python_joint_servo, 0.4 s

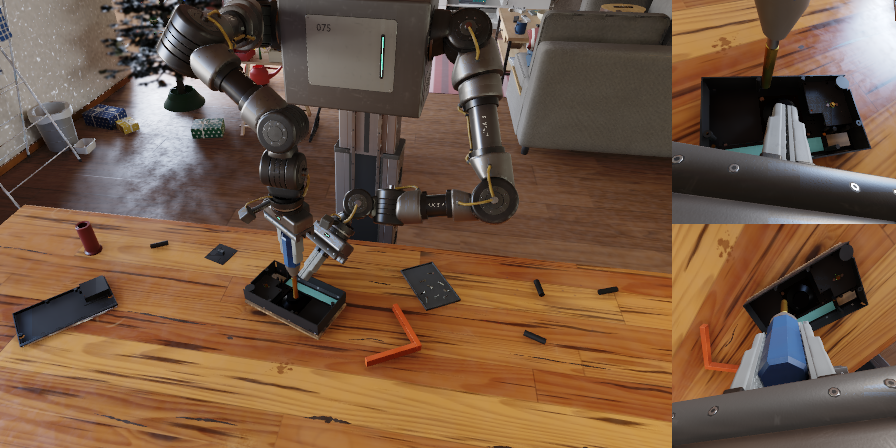R joints 103 -3 -124 89 -55 14 34, 518 -27 213, 0 0 -100, -54 -84 0, 34. L joints 41 23 -96 109 17 -59 -124, 464 -21 98, 64 -45 -63, -55 -83 3, 1. Torso joints 823. Base. Camera 1221 291 892, -75 -23 -62, -28 96 -2
right.servo_j([1.802, -0.045, -2.169, 1.546, -0.966, 0.244, 0.588])
right.gripper.move(0.034)
left.servo_j([0.710, 0.394, -1.668, 1.901, 0.288, -1.028, -2.168])
left.gripper.move(0.001)
torso.move(0.823)
base.move(0.000, 0.000, 0.000)

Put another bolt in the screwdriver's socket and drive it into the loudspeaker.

right.servo_j([1.852, 0.006, -2.033, 1.772, -1.067, 0.183, 1.131])
right.gripper.move(0.000)
left.servo_j([0.664, 0.560, -1.258, 1.992, -0.569, -1.007, -1.214])
left.gripper.move(0.005)
